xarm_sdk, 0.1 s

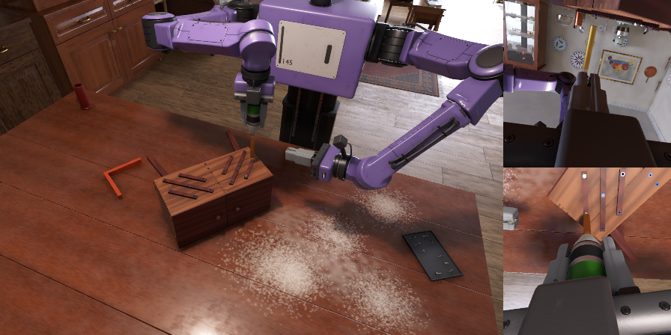R 419 -60 300, 0 0 -100, 26 -97 0, 37. L 428 55 231, -10 -99 -14, 99 -10 0, 2. Base. Camera 1066 182 785, -68 -25 -69, -38 93 3
right.set_servo_cartesian([418.8, -59.8, 300.1, 179.8, -0.1, 15.2])
right.set_gripper_position(331)
left.set_servo_cartesian([428.4, 54.9, 230.7, -178.9, 82.2, 85.1])
left.set_gripper_position(17)
base.move(0.0, 0.0, 0.0)

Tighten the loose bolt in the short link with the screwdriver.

right.set_servo_cartesian([418.5, -58.9, 297.0, 179.8, -0.1, 15.2])
right.set_gripper_position(245)
left.set_servo_cartesian([428.2, 55.0, 230.7, -178.8, 82.2, 85.1])
left.set_gripper_position(0)
